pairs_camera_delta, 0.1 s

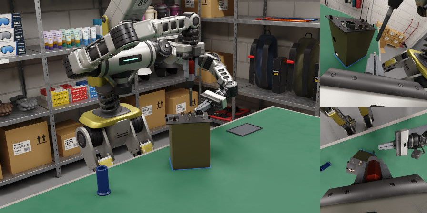R 122 -130 1524, 3 95 30, 80 -20 56, 33. L 157 18 1602, -76 46 -46, -63 -32 71, 2. Base. Camera 1420, -4 -95 -30

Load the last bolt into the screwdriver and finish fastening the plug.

R: position x=+0 y=-1 z=+0 grip=-10 | L: position x=-16 y=+2 z=-9 rotation rx=-6.1 ry=+2.7 rz=-1.1 grip=-2
